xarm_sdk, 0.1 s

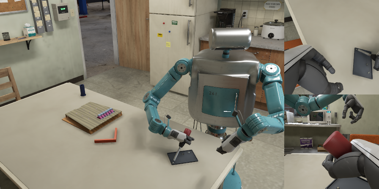R 368 -124 58, -41 61 -68, 62 73 28, 0, tips 35 65 102, 20 39 66, 5 39 65. L 510 35 178, -66 -34 -68, -74 44 50, 14, tips 15 -26 124, 15 -68 125, 7 -44 74. Base. Camera 1509 14 899, -85 -31 -43, -34 94 -3
right.set_servo_cartesian([367.9, -124.4, 58.3, 157.6, -42.7, 155.5])
right.set_gripper_position(0)
right.move_thumb(35.0, 64.9, 102.3)
right.move_index(20.2, 39.1, 66.0)
right.move_middle(5.0, 39.0, 65.1)
left.set_servo_cartesian([510.4, 34.8, 178.4, 143.3, -32.6, -98.7])
left.set_gripper_position(127)
left.move_thumb(15.0, -26.2, 124.3)
left.move_index(15.1, -67.7, 124.9)
left.move_middle(6.5, -43.6, 74.0)
base.move(0.0, 0.0, 0.0)

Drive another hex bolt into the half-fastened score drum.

right.set_servo_cartesian([359.6, -130.1, 39.0, 159.8, -34.5, 157.9])
right.move_thumb(34.3, 66.1, 101.7)
right.move_index(21.4, 48.0, 57.8)
right.move_middle(5.4, 47.1, 57.2)
left.set_servo_cartesian([510.3, 34.8, 178.5, 143.3, -32.6, -98.7])
left.set_gripper_position(126)
left.move_thumb(15.2, -26.7, 124.3)
left.move_index(15.1, -67.6, 124.9)
left.move_middle(6.5, -43.6, 74.1)
